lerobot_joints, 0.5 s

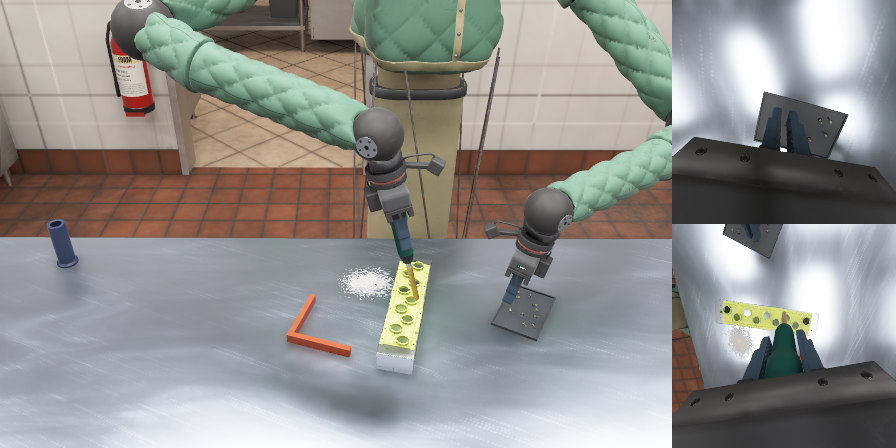R joints 78 45 -96 108 -96 66 -35, 725 -115 245, 0 26 -97, 99 14 4, 34. L joints 39 39 -65 104 56 -79 117, 666 121 57, 1 -19 -98, -88 47 -9, 10. Torso joints 849. Base. Camera 1618 -223 877, -83 -1 -56, -1 100 0
{"right_j1.pos": 78.4, "right_j2.pos": 44.6, "right_j3.pos": -95.8, "right_j4.pos": 108.0, "right_j5.pos": -96.2, "right_j6.pos": 65.6, "right_j7.pos": -35.2, "right_grip.pos": 31, "left_j1.pos": 38.9, "left_j2.pos": 39.5, "left_j3.pos": -65.2, "left_j4.pos": 104.3, "left_j5.pos": 56.4, "left_j6.pos": -79.0, "left_j7.pos": 117.2, "left_grip.pos": 9, "t1.pos": 848.9, "forward.pos": 0.0, "left.pos": 0.0, "turn_left.pos": 0.0}

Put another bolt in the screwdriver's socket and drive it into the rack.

{"right_j1.pos": 80.9, "right_j2.pos": 40.1, "right_j3.pos": -100.1, "right_j4.pos": 103.9, "right_j5.pos": -101.5, "right_j6.pos": 75.1, "right_j7.pos": -24.1, "right_grip.pos": 0, "left_j1.pos": 42.3, "left_j2.pos": 38.4, "left_j3.pos": -71.8, "left_j4.pos": 102.9, "left_j5.pos": 51.4, "left_j6.pos": -84.5, "left_j7.pos": 110.9, "left_grip.pos": 9, "t1.pos": 847.7, "forward.pos": 0.0, "left.pos": 0.0, "turn_left.pos": 0.0}
